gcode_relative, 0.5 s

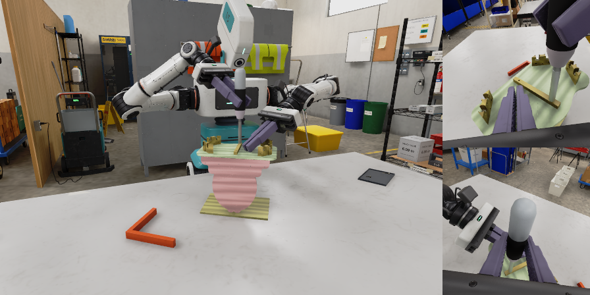R 552 -133 317, 72 42 -55, 50 -86 0, 32. L 609 -130 195, 30 -82 -49, -94 -35 0, 4. Base. Camera 1328 -427 409, -92 27 -27, 29 96 0

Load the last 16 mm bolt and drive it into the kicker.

T1 G91 G1 X0.2 Y-0.7 Z0.9 A0.0 B0.0 C0.0 S0.0
T2 G91 G1 X0.0 Y0.0 Z0.0 A0.0 B0.0 C0.0 S6.9
